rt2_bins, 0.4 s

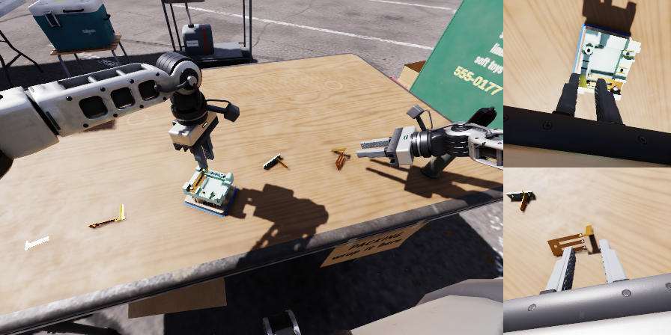R 468 -456 55, 62 53 -58, 66 -75 0, 34. L 491 -6 113, -6 -6 -100, -82 57 1, 22. Base. Head -15 49. Camera 115 -20 496, 63 -17 -75, -26 -97 0

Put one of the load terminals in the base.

0 128 128 128 128 128 128 177 128 128 126 128 128 128 216 128 128 128 128 128
